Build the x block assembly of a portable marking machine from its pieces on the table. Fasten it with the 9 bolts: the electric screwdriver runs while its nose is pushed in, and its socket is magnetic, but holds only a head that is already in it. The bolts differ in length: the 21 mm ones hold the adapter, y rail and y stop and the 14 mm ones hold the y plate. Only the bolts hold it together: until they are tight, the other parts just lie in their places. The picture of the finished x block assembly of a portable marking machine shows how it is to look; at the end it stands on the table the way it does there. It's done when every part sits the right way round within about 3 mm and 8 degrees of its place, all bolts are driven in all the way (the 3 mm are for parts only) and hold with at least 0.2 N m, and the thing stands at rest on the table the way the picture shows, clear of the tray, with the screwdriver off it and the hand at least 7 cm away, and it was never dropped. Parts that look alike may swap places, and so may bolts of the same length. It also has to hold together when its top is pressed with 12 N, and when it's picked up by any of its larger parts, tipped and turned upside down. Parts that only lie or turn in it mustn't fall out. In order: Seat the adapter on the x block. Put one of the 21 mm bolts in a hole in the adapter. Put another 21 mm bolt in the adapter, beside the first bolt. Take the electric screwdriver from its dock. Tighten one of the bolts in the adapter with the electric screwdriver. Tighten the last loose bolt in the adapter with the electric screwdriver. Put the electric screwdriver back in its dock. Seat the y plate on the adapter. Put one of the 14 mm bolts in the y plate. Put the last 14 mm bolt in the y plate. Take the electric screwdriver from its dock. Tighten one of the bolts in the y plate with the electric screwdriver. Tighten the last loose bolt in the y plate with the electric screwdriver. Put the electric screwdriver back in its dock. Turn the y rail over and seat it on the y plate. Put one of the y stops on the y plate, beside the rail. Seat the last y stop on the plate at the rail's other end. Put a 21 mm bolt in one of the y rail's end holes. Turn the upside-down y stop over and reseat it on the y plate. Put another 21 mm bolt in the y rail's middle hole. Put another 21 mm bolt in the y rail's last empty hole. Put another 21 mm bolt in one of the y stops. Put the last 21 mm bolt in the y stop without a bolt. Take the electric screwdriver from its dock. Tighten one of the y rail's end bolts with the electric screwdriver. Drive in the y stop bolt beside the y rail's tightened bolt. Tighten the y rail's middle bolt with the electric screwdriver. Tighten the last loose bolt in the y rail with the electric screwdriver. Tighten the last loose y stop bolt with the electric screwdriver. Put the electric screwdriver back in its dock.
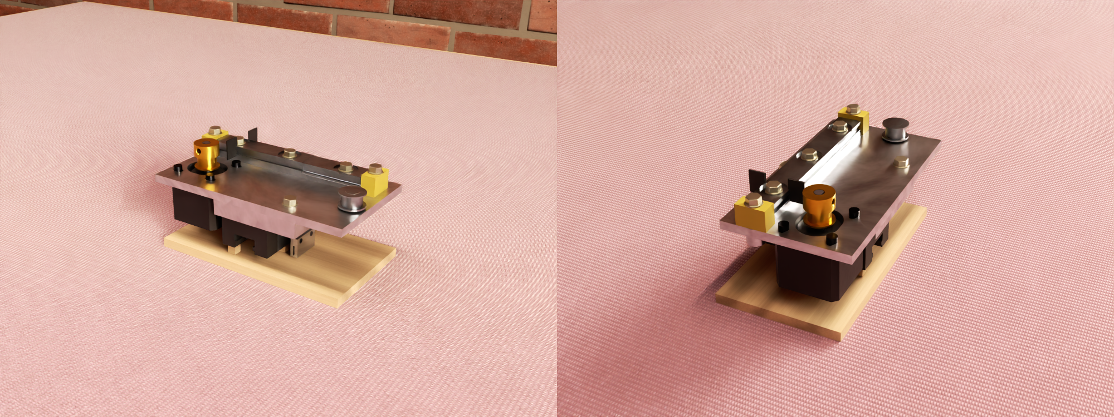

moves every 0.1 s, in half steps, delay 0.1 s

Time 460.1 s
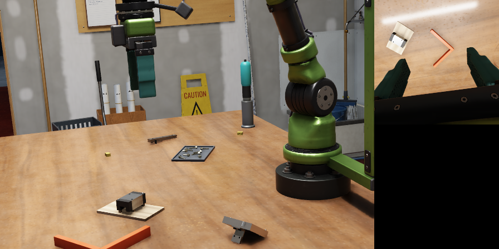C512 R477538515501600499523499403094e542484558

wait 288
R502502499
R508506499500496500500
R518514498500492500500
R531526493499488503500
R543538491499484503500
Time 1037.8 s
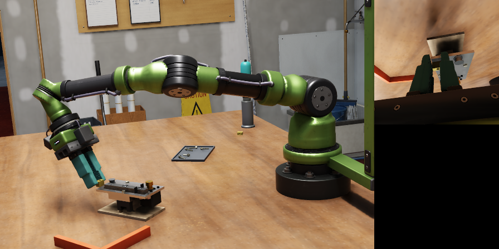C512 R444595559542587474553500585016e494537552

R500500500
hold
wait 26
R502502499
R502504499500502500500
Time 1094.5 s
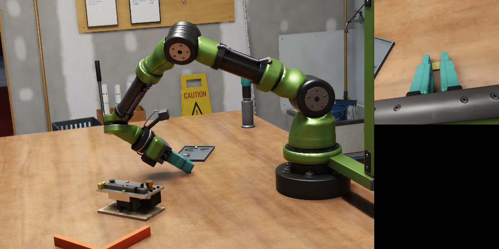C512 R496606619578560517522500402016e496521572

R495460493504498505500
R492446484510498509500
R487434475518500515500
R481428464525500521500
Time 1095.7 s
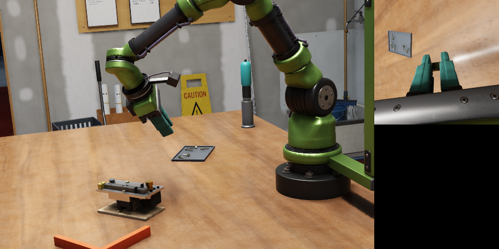C512 R483574592534581548502550414016e531490551

R479492412506508559500
R479502407500510559500
R483512404494510560500
R486522407489510559500e541486513
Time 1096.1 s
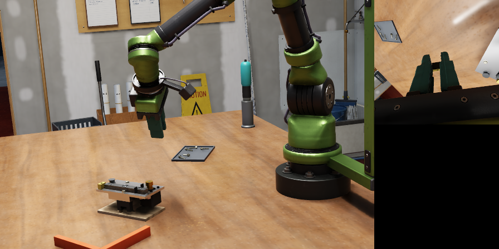C512 R479572573501586551474550417016e546485549

R489532410484510557500e526488520
R493540415478508552500e514492514
R499548420476508547500e505498502
R501554432476506539500e493504488
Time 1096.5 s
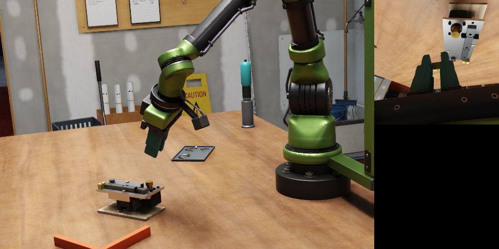C512 R477578554469584543453526416016e552482552

R501558449480506528500
R499554467485504518500e486516462
R496546484491502512500e481516471
R494534496
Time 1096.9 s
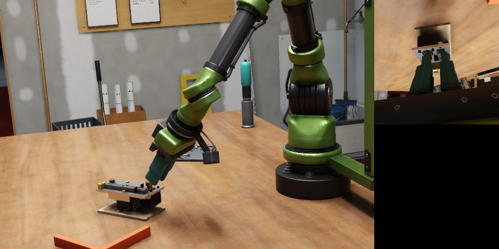C512 R477590542452581534446503416016e550485546

R494524502
R496514501498500501500
hold
R500500500
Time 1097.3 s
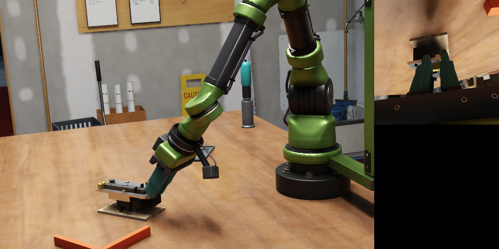C512 R476595542450581532446500416016e548487542

hold
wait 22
R498502501
R496504501
R494504502503500501500
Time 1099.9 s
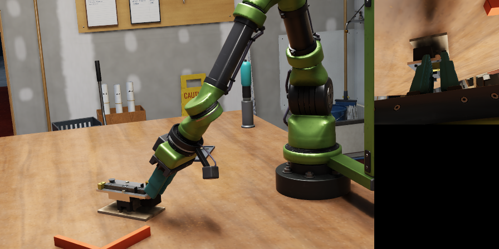C512 R476596542450581532446500416016e547487542

R494504502
hold
R498502501
R500504500
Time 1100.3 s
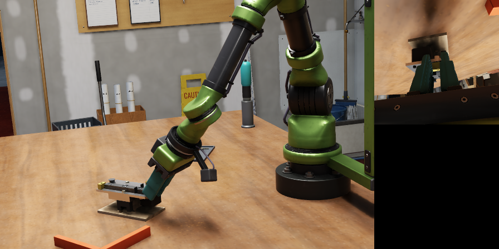C512 R475596542450580533446501416016e547488541

R500504500
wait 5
R500500500500500500514
R500500500500500500504
hold
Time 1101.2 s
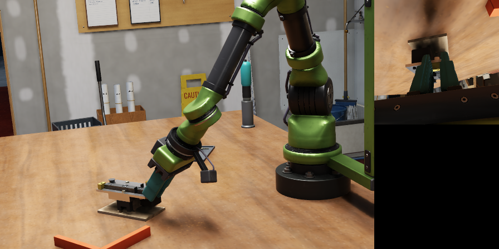C512 R475597542450580533446501416016e547488540

hold
hold
hold
hold
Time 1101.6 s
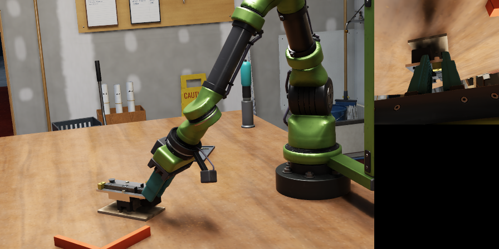C512 R475597542450580533446501416020e547488540

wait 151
R504496499
R507488495
R511478494
R512468498499500498500
R513462508499502496500
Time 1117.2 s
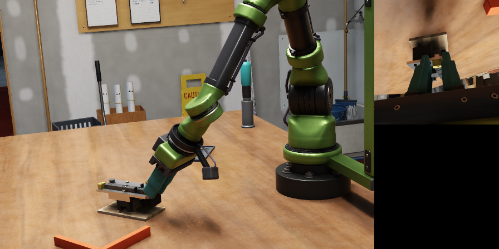C512 R476594542450580533446501416020e548487542

R511460524500504494500
R507464544501504491500
R505472566502506487500
R503484584500508483500
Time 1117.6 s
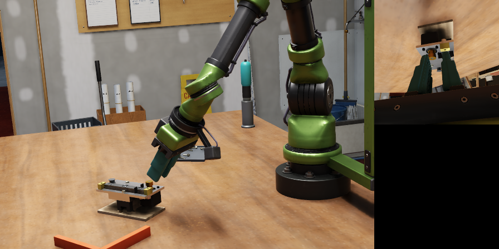C512 R478586546454582533445503417020e552482552

R500492594500510481496
R498494596498510482500
R500496594496510484500
R502500593496508484506
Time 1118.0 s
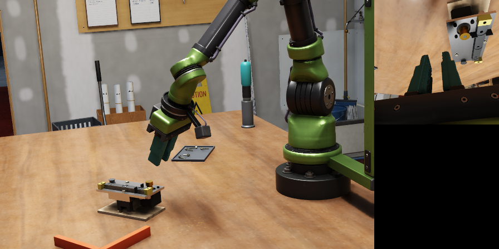C512 R478584565467588535440509420020e552480561

R504502594495508485500
R506504593493508486500
R507504595493508486500
R509504595493506486500
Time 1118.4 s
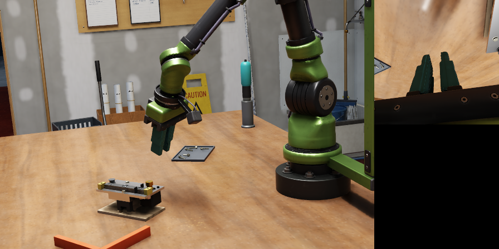C512 R479584585479592533436512424016e550480566

R510504594491506488500
R510506594490506489500
R512510593488506491500
R512514593488506491500
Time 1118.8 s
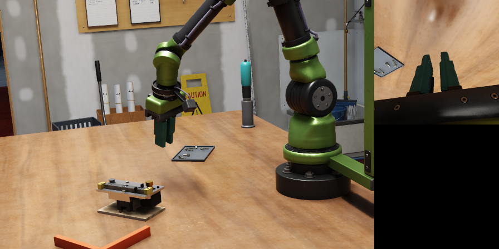C512 R480585605489596527434513426016e544481569

R514516593489506493500
R518516591489504493500
R522518590488504496500
R522520590488506496500
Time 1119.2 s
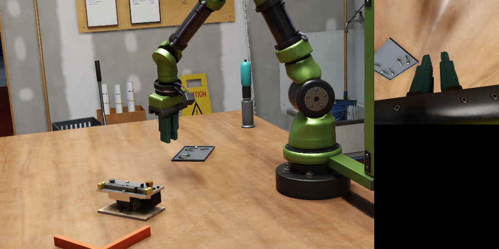C512 R483588625495598518431510428016e535485577

R522520590489506498500
R520520591487504500500
R518522585487504500500
R518522572490504502500
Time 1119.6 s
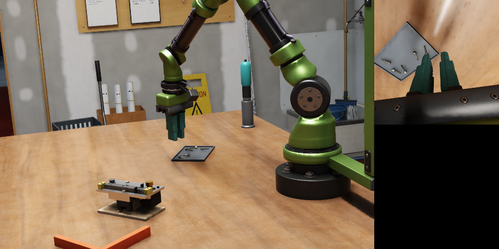C512 R488593645497600509429505430016e528490589

R516520556494504500500
R512514540496502501500
R507508525496502501500
hold
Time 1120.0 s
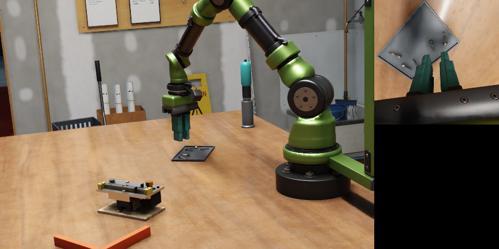C512 R491597657497600503427500432016e524495600

R501502502
hold
hold
hold
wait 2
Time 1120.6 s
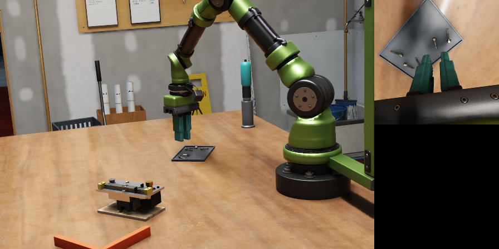C512 R491597659497600502426499432016e524496601

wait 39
R502502499
R503506497
R508512493
R512518487
R515524484
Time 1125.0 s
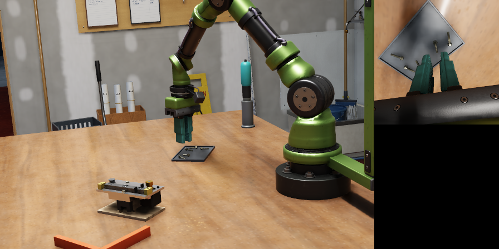C512 R492599658497600502426499432016e524496601

R517530481
R517530481
R512528487
R508524493
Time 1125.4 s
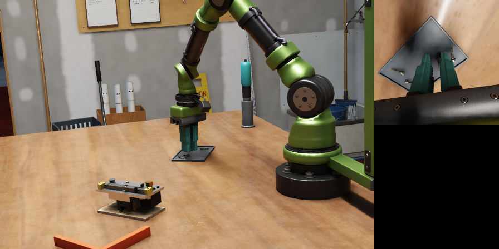C512 R496605654497600502426499432016e525496601

R503518497
R502512499
R500508500
R500506500
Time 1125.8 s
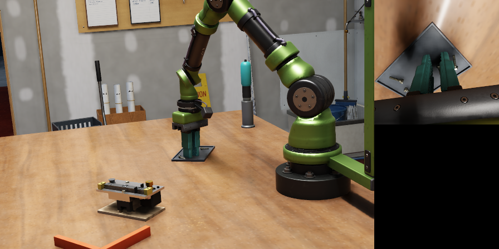C512 R497609653497600502426499432016e524497602

hold
R500502500502500499484
hold
R500502500500500500500
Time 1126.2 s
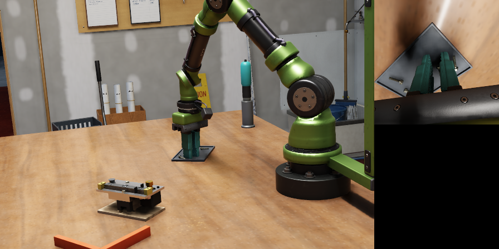C512 R497609653497600503426500432016e523497602

hold
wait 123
R500500500
R500492500
R499482498
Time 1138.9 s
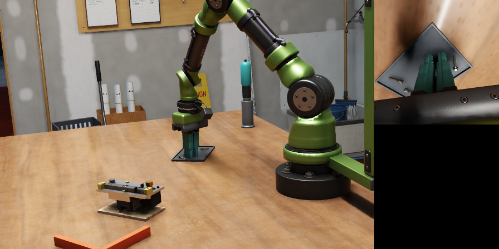C512 R497609653497600503426500433008e523497602

R492466490498504505500
R486456478493508509500
R473450461486514515500
R463450443482520521500
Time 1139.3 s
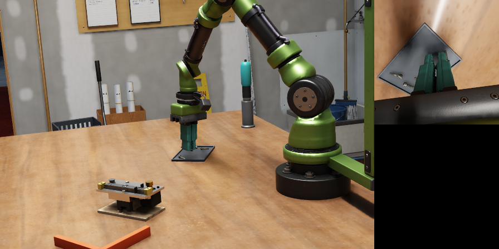C512 R494601650493600499424494436008e527494599

R456454424475526526500
R450462409468528529500
R448468404460528525500
R447470400457528522500
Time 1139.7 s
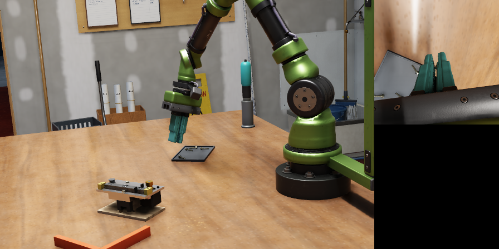C512 R485592633473595483417468455008e534488595

R451472399451526518500
R457474399447524513500
R461474397443522506500
R461474397441518500500
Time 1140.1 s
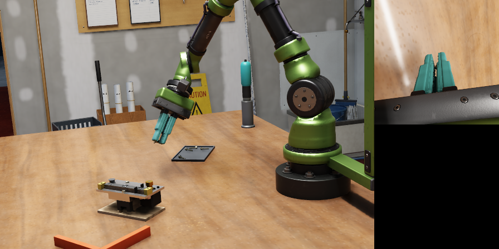C512 R475586612457580458415448487008e537486593

R463482398439514494500
R469488401438512488500
R471488402439508484500
R471488402439504479500
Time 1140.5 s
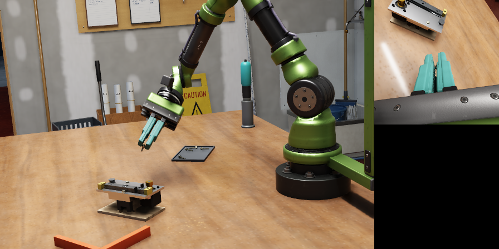C512 R468582590456558432413455519008e532489595

R473490401439500473500
R476492404440498470500
R483496417449496471500
R486498431457494475500
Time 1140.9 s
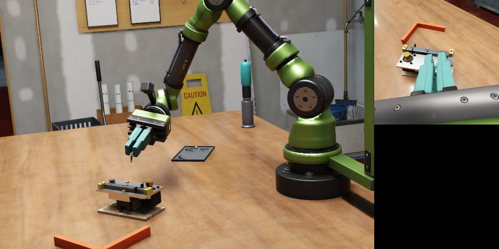C512 R462580570465531412406485532008e521497598

R489500451470494481500
R494500470481496488500
R497500486492498495500
R499500496497500499500
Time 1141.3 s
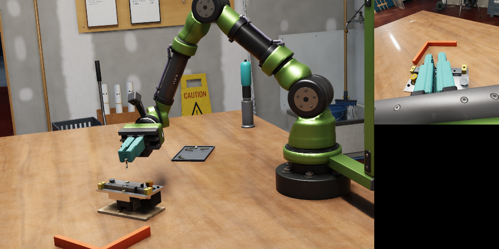C512 R460580560471517406405503530008e514504599

hold
hold
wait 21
R502502495
R507504489
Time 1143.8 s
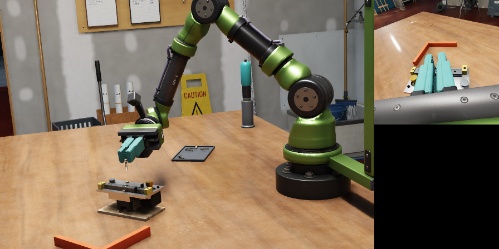C512 R460580560471516406405503530008e514504599

R510504480
R515506471
R521508463
R527510458
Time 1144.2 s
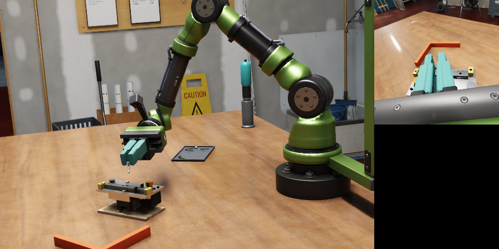C512 R462581556471517406405503530008e514503598

R525512457
R520512461
R513512472
R510510481
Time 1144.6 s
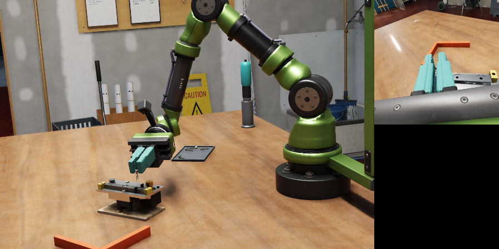C512 R467584547471517406405503530008e514502595

R505508492
R501506497
R500504500
hold
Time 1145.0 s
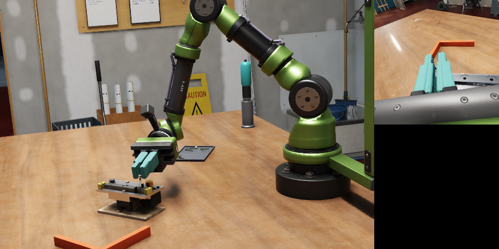C512 R469585545471517406405503530008e513503594

hold
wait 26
R498500501497500499500
R498502501
R500506500
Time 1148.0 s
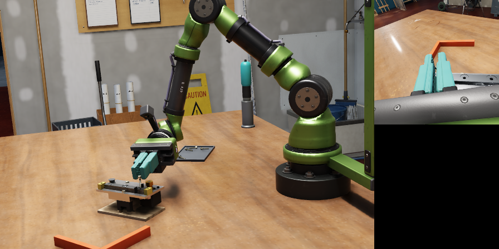C512 R469586545471516406405504530008e512504594

R500508500
R500508500
R500506500
R500508500
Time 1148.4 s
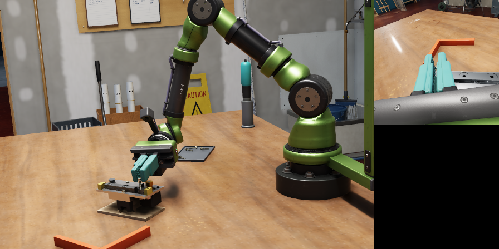C512 R469587545471516406405504530008e511505595

R500508500
R500506500
R500504500
hold
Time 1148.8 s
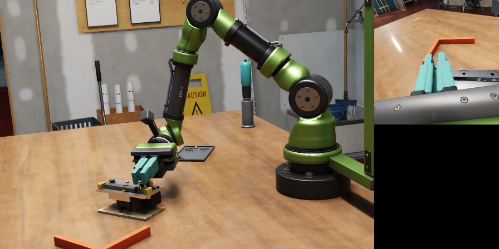C512 R468589545471516406405504530008e510506595

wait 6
R500502500
R500504500
hold
hold
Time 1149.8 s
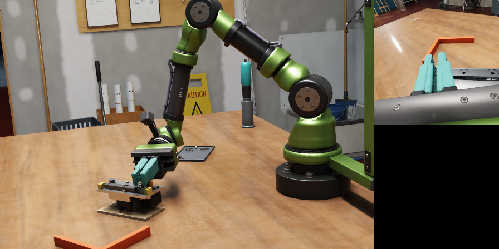C512 R469589545471516406405504530008e510506595

hold
hold
hold
R500500500500500500515
R500500500500500500508
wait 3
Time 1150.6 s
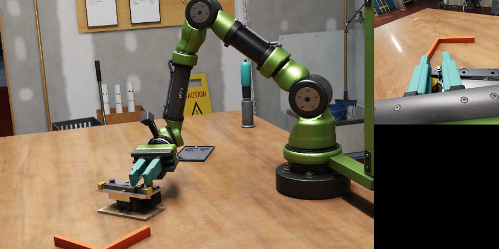C512 R468589545471516406405504530023e510507596

hold
hold
hold
hold
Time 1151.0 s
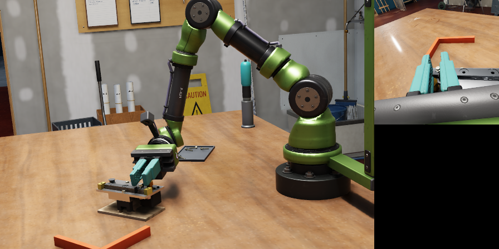C512 R468589545471516406405504530016e510507596

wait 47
R500498500
R501492504
R503484509501500497500
R502476516502500493500
R496472518503502486500
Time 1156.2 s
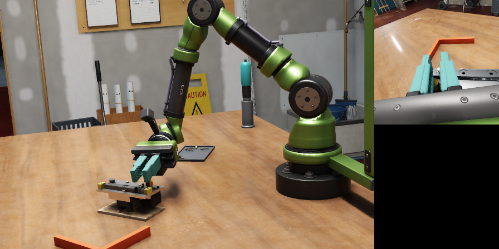C512 R469587546471517406405505530016e511505595

R490472520508502474500
R485480518511504460500
R479490514515506448500
R474498511519508440509
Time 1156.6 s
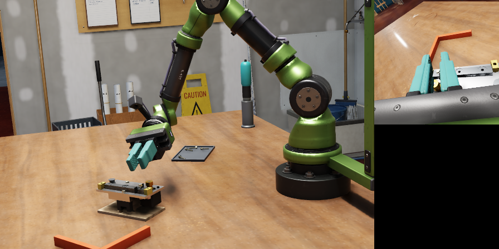C512 R467582550474529408409525533016e516498591

R471502508522512437500
R469506509524516436500
R471506508524518438500
R472506510524522438500
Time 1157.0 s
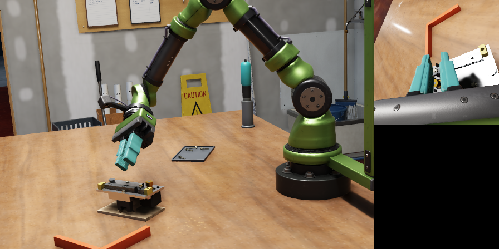C512 R460582552485552416431556547023e518495581

R472508510525524440500
R472508512528526441500
R474508511530528442500
R474506511531530444500
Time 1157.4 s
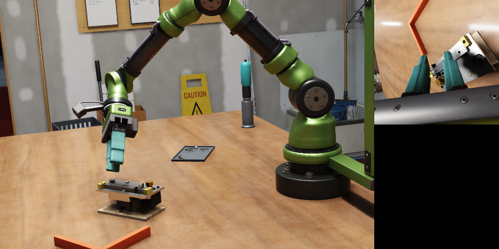C512 R454584554499571430469567568025e515497573

R474508511532530446500
R474510511534532447500
R474510511537534449500
R472510512538534452500
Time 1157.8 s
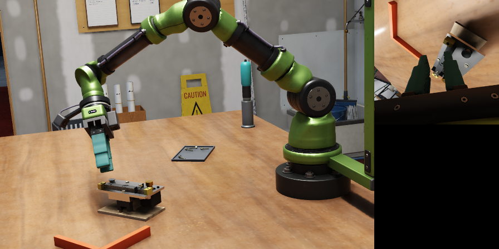C512 R449586557517583447510552585025e508505566

R472510512539534454500
R475510513538532459500
R480508509534528464500
R484506508527522473500
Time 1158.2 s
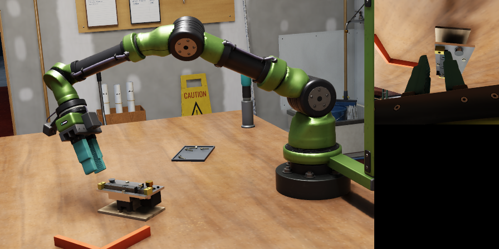C512 R444588559535587466543518589025e499518562

R488504507519514482500
R493502505511508490500
R496502501
hold
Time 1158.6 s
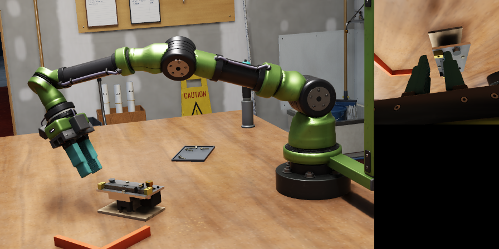C512 R442588560542586473552501585025e494529564

hold
hold
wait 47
R502502499
R504508499500502500500
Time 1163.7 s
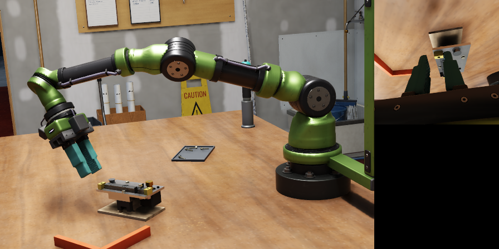C512 R441589560542586473552502585025e494529564

R506514498
R510518498502502499500
R512520498
R509520497
